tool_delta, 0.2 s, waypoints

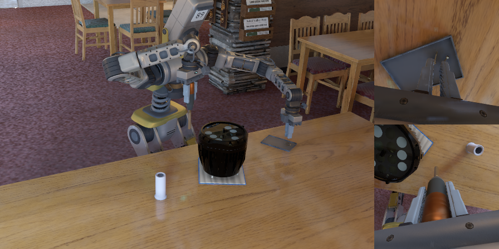R 25 624 1519, 0 100 0, -61 0 -79, 31. L 507 940 1846, 0 100 0, 37 0 -93, 12. Base. Camera 991, 1 44 90, 100 -2 0

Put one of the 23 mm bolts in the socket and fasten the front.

R500500499500500500469 L501499508500500500500 B500500500
